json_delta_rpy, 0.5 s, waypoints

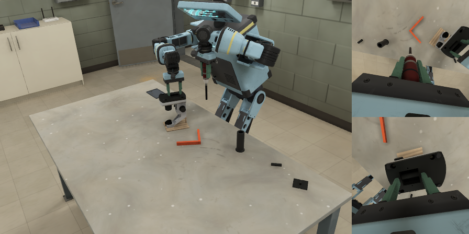R 486 64 218, 0 1 -100, 94 -33 0, 57. L 437 298 384, -1 0 -100, 0 -100 0, 31. Base. Camera 1374 1518 983, -46 -75 -48, -83 55 -6

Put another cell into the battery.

{"right": {"position": {"x": -33.1, "y": -55.6, "z": 18.9}, "rotation": {"roll": -0.2, "pitch": 0.5, "yaw": -21.9}, "grip": 0.55}, "left": {"position": {"x": -0.2, "y": -0.1, "z": 0.9}, "grip": 0.19}, "base": {"forward": 0.0, "left": 0.1, "turn_left": 0.0}}
